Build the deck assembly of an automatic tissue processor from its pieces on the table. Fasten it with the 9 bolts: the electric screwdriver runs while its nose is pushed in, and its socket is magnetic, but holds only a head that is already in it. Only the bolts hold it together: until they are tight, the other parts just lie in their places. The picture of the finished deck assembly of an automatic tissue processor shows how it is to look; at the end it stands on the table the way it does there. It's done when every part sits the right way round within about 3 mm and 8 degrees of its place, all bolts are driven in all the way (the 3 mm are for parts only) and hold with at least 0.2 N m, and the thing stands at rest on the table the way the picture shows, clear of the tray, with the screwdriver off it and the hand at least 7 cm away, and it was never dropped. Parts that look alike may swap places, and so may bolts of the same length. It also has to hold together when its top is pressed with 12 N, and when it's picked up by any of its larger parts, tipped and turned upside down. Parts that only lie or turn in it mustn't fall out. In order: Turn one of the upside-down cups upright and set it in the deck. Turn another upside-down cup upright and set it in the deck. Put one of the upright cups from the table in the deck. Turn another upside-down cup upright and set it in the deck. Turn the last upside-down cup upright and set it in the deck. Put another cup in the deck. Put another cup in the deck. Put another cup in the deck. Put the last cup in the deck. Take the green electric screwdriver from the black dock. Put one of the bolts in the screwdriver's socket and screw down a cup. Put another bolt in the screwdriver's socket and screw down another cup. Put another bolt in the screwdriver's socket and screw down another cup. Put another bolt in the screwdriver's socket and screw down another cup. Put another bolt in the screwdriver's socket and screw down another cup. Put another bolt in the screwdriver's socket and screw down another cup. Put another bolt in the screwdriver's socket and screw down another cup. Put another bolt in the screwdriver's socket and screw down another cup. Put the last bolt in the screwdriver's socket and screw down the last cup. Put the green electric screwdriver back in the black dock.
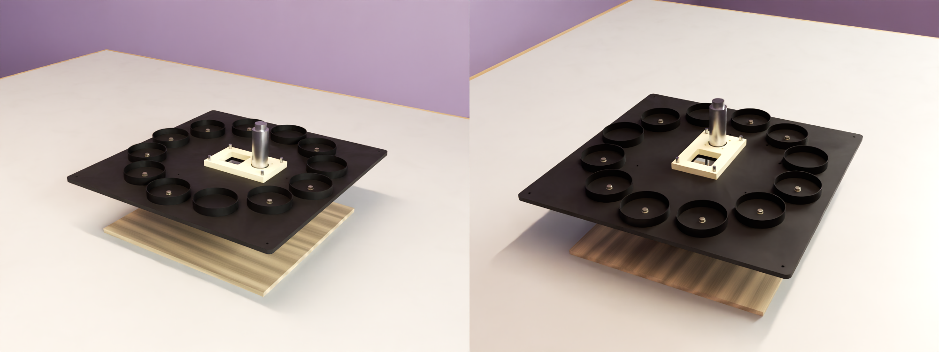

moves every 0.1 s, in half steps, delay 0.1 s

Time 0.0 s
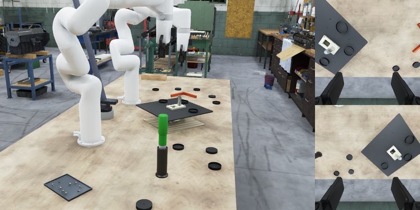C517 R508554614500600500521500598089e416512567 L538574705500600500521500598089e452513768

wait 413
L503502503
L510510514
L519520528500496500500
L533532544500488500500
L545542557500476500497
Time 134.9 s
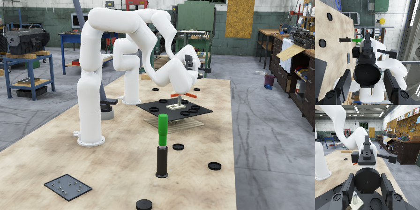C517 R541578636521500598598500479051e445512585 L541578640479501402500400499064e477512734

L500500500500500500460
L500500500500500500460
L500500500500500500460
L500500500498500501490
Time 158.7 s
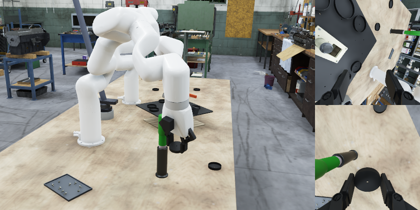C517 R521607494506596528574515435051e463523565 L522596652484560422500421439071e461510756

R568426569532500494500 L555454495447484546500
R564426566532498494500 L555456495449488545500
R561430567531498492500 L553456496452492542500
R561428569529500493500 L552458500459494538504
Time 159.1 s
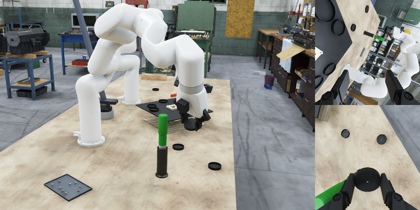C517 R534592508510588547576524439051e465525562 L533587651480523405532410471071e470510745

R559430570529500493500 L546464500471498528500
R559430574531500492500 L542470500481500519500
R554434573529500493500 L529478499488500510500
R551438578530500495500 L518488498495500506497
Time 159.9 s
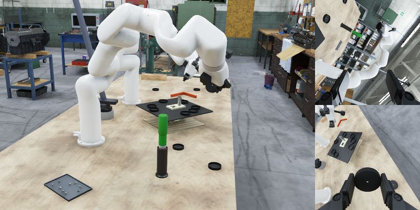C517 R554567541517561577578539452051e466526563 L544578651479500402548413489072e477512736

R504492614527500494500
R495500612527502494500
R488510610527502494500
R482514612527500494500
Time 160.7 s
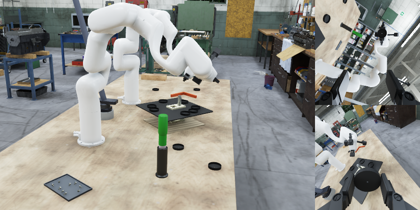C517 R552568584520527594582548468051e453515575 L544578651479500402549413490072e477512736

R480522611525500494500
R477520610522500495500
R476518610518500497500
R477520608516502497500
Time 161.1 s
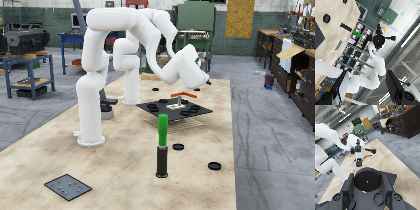C517 R547573609521508598584550478051e448513580 L544578651479500402549413490072e477512736

R480518596512502498500
R482516585
R486510569503500497500
R487510554502500499500
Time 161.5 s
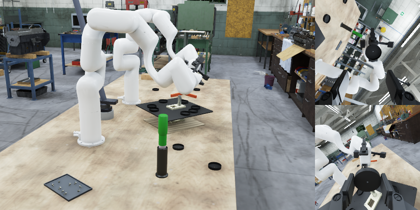C517 R543576629521501598585550481051e446512583 L544578651479500402549413489072e477512736

R491508538
R495504525
R498502513
hold
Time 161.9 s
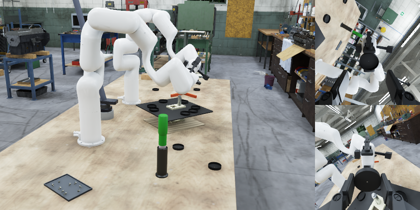C517 R541578636521500598585550482051e445512584 L544578651479500402549413489072e477512736

hold
hold
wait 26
L499500496500500500503
L499500490500500500503
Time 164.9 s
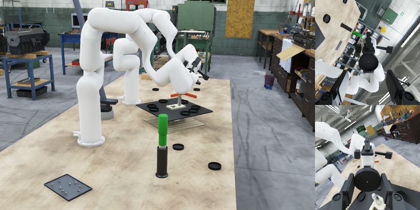C517 R541578636521500598585550482051e445512584 L544578651479500402549413490072e477512736

L497498478500500500492
L494498466
L491496459
L493498463
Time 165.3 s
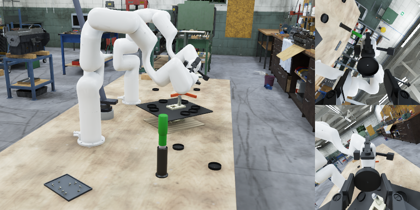C517 R541578636521500598585550482051e445512584 L543578646479500402549413489064e477512735

L495498470
L498502482
L498502488
hold
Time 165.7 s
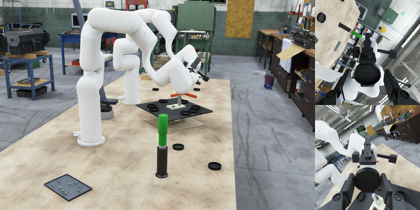C517 R541578636521500598585550482051e445512584 L542578640479500402549413489064e477513733

L499500496
L500500500500500500460
L500500500500500500460
L500500500500500500460
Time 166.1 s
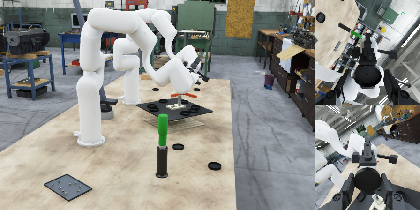C517 R541578636521500598585550482051e445512584 L542578640479500402549413489064e477513733

hold
L500500500500500500460
L500500500500500500490
L500500500500500500490
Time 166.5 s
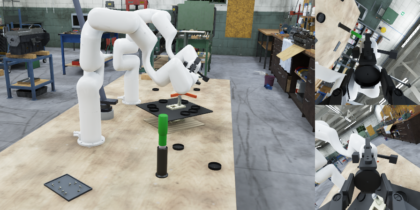C517 R541578636521500598585550482051e445512584 L542578640479500402549413490051e477513733

L500500500500500500490
hold
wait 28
R500500500500500500515
hold
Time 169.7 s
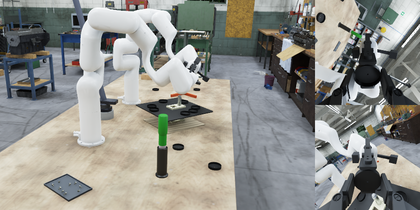C517 R541578636521500598585550482051e445512584 L542578640479500402549413490051e477513733

hold
hold
hold
hold
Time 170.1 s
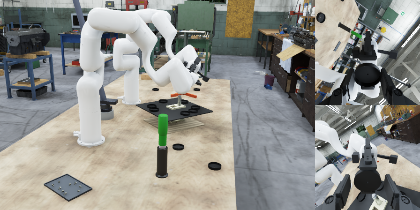C517 R541578636521500598585550482066e445512584 L542578640479500402549413489051e477513733

R499500496 L499500504
R495500485 L497502511
R492504467 L492510521504500499500
R489512443498500501500 L475526529515500500500
R484526429490500501504 L458538532527500500500
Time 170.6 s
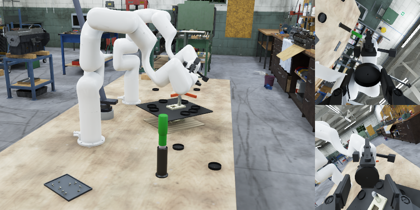C517 R540578632521500598585550481066e445512583 L541580643479502402548413488051e475512736

R483546417472500504500 L447544531541498498500
R479562419455498510500 L444548534555498495500
R482570422442500514500 L446548534563498495500e447496594
R484574428435500514500 L447548533566496496500
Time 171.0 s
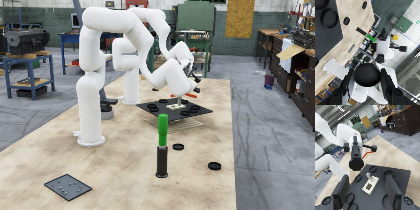C517 R536589616521522595582549471070e441511582 L530589650481531407548420463051e465509752

R485576425431500513500 L449546532567496494500
R486578427429498516500 L452544534567494492500
R484578428428498516500 L452542534567494492500
R482578430428500516505 L450544534565492493500
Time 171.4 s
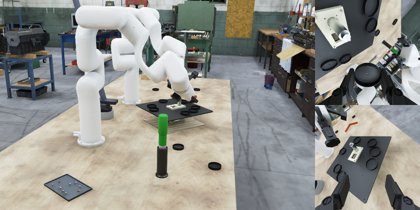C517 R533604600516565574578538450070e435510583 L520598657486570430547443433051e457510761

R482576430429500514500 L449546532565492493500
R482576430429500514500 L450548534565490493500
R482574428429500514500 L452550534562490491500
R485568431435498512496 L454548533558492490500
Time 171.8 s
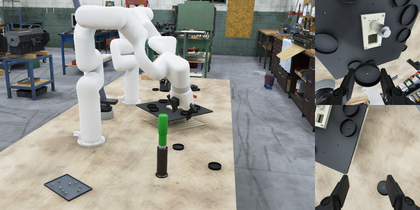C517 R529620585507593536574519436075e435510584 L510607663493594465550473418051e451510758

R485564440447498510500 L454550529551494490500
R486562448461500508500 L460548525540494494500
R489556464476500505507 L470544520524496497500
R493550477488500502500 L479538513512498498500
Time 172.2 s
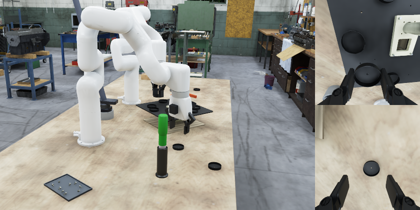C517 R526632573501600503574502433072e442511584 L501617669500600496553497415051e452510752

R499538490 L490530507
R501524496 L494520502502500499500
R502510499 L500510500
hold
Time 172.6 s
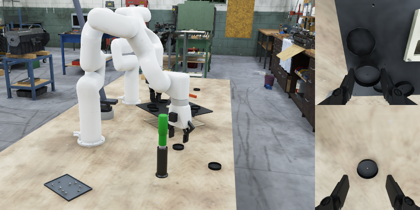C517 R526639571500600500574500433072e446512584 L499622670501600499553499415051e453509750

hold
hold
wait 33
R500500500500500500497
R500506500 L500502500
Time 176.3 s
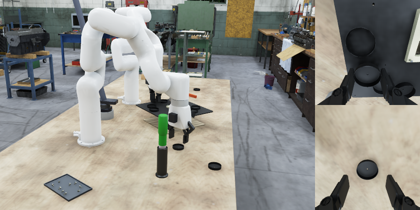C517 R526639571500600500574500433072e446512584 L499623670501600499553499415051e453509750

R500512500500500500494 L501504502
R500520500 L501508502
R502522499 L501512502
R500524500 L501514502
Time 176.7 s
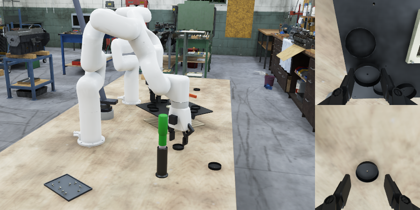C517 R526643571500600500574500433066e449513583 L499624670501600499553499415051e454509749

R503522501 L501512502
R501520502 L502508499
R501516502500500500503 L500506500
R500510500
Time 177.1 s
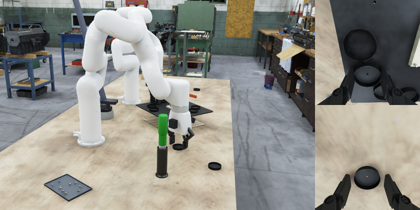C517 R526647571500600500574500433066e452514583 L500626670501600500553499415051e455509748

hold
R500500500500500500495 L500500500
R500500500500500500460
R500500500500500500460
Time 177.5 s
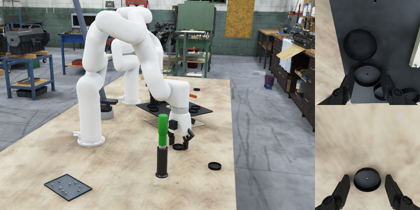C517 R526648571500600500574500433067e453514583 L500626670501600499553499415051e455509748

R500500500500500500460
R500500500500500500460
R500500500500500500460
R500500500500500500490
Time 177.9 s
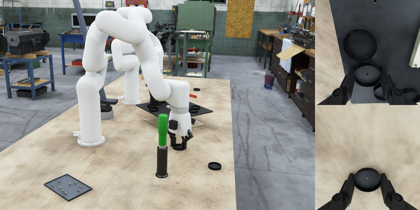C517 R526648571500600500574500433051e453514583 L500626670501600499553499415051e455509748

R500500500500500500490
R500500500500500500490
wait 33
L500500500500500500515
L500500500500500500506
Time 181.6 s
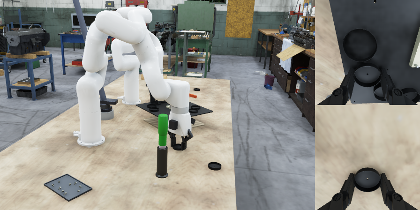C517 R526648571500600500574500433051e453514583 L500626670501600499553499415051e455509748

hold
hold
hold
R500492500 L500488500
R501482502 L499472503
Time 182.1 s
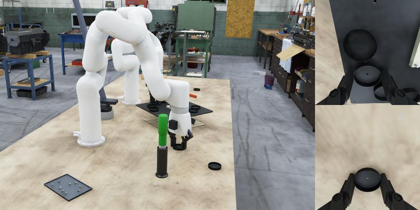C517 R526648571500600500574500433051e453514583 L500626670501600499553499415057e455509748

R500470508 L500458521
R499462517 L501458552500502500504
R501452529 L503468585501504502500
R499446538 L502482606501508502503
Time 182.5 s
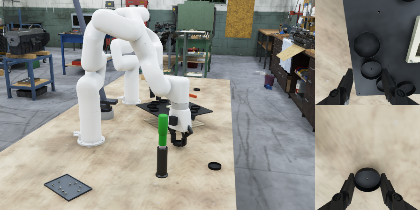C517 R526641573500600500574500433051e446512584 L500618677501600499552498415058e445512760

R499444544 L500494615503514501500e434542590
R498442549 L499496618502520499500
R498444555 L498498616503524501500
R498444561 L499502620503526501503
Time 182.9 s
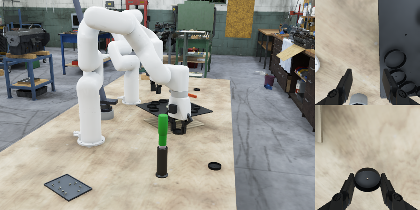C517 R525630583500600500574500433051e437510586 L500616700501600499543498410060e430523778

R495452566 L498504622503528501500
R492458569 L498504622502528499505
R492466569 L499500618502528499500e410608520
R494472575 L499500618504528501500
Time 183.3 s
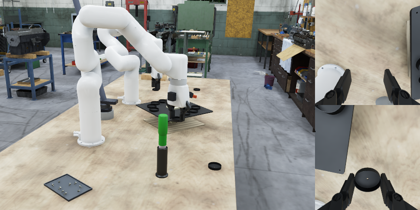C517 R525621594500600500574500433051e432509587 L500617721501600498527498404065e415538786

R496482575 L501496617504528501500
R496490576 L501496619504528501503e438570461
R497498572 L499496620504528501500
R495504566 L497498620504528501500
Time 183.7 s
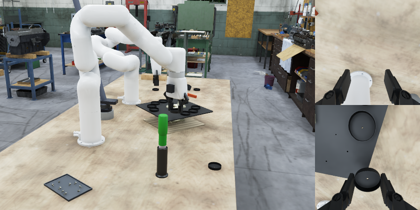C517 R524617610500600500574500433051e430509588 L500616745501600498507498400068e399558782

R496510554 L499498618504526499500e476522463
R497514543 L499500620504528499503
R499518530 L499502620504528499500e494502487
R501520523 L497504625504528501500
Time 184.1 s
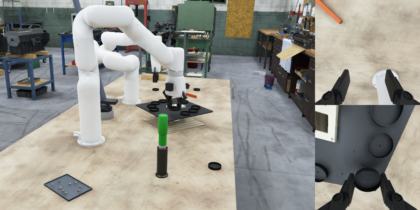C517 R523618621500600500574500433051e433510590 L499616768501600498487498401071e394563775

R501520510 L496512623504526501500e504494507
R499516504 L497516620504526501500
R500510500 L501522617504526499500e512498526
L501526619504528499500
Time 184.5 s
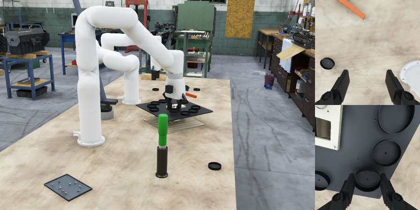C517 R523622624500600500574500433051e436510591 L499619793500600498468498405071e394562776

L501536617502524499500e518502538
L501544613503520501500
L500550602503514501500e520510538
L498550589504510499500
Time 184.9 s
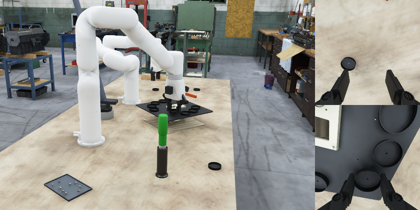C517 R523623624500600500574500433051e437510591 L499627818500600498451498413071e399563786

L497550572504506499500
L501544550
L503536529
L500528515502500499500
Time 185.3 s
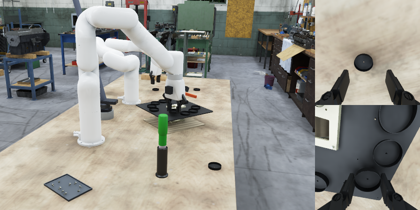C517 R523623624500600500574500433051e436510591 L499636830500600499447499415071e401565790

L501516504
hold
hold
hold
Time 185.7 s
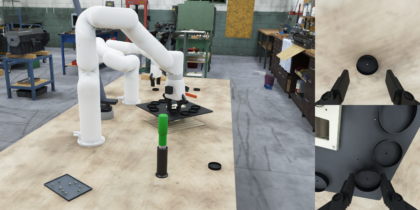C517 R523623624500600500574500433051e437510591 L499640832500600499447500415071e402566791

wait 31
L500500500500500500503
R500502500 L500504500500500500503
R500504500 L502512499500500500495
R500508500 L502520499e500512506
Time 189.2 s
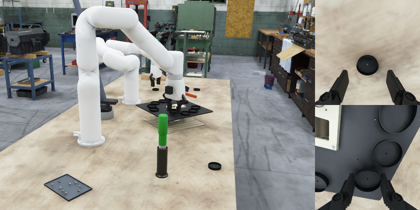C517 R523623624500600500574500433051e437510591 L499640832500600500447500415074e402566791

R498512501 L502522499500500500491
R498514501 L500522500
R500512500 L500522500
R500508500 L500518500
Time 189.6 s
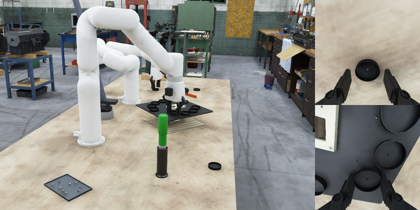C517 R523626624500600500574500433051e438510591 L500645832500600500447500415064e402568792

R500506500 L500514500
R500504500 L500508500
hold
hold
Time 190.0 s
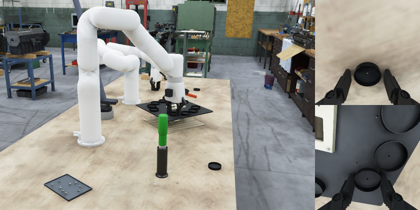C517 R523626624500600500574500433051e439510591 L500647832500600500447500415064e402568792

L500500500500500500460
L500500500500500500460
L500500500500500500460
hold
L500500500500500500460
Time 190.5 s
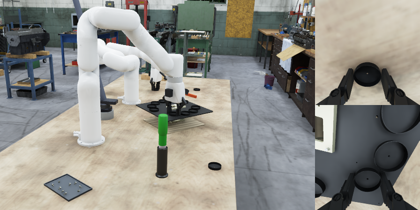C517 R523626624500600500574500433051e439511591 L500647832500600500447500415051e402568792

L500500500500500500490
L500500500500500500490
L500500500500500500490
hold
